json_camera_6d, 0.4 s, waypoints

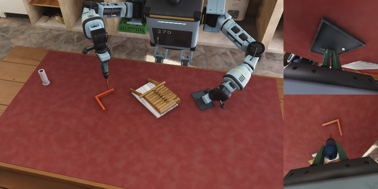R -206 -149 1428, 3 67 74, -45 -65 61, 36. L 374 23 1619, -36 14 92, -80 46 -38, 7. Base. Camera 1241, -3 -67 -74
{"right": {"position": [-0.206, -0.149, 1.428], "rotation": [-0.891, 0.352, -0.285, -0.452, -0.650, 0.611], "gripper": 0.036}, "left": {"position": [0.374, 0.023, 1.619], "rotation": [0.480, 0.876, 0.049, -0.801, 0.461, -0.381], "gripper": 0.007}, "base": [0.000, 0.000, 0.000]}

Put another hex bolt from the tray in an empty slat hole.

{"right": {"position": [-0.206, -0.150, 1.427], "rotation": [-0.891, 0.352, -0.285, -0.452, -0.649, 0.611], "gripper": 0.026}, "left": {"position": [0.372, 0.018, 1.614], "rotation": [0.479, 0.876, 0.048, -0.802, 0.459, -0.382], "gripper": 0.000}, "base": [0.000, 0.000, 0.000]}
